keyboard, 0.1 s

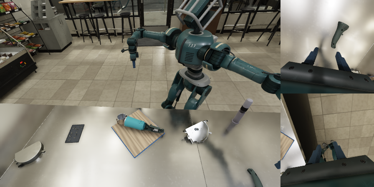R -87 601 1052, 1 100 0, -4 0 100, 40. L 630 692 236, -5 100 0, -100 -5 0, 58. Base. Camera 1618, -4 67 74, 100 6 0

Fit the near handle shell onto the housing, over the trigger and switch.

B -17 13 -2.6
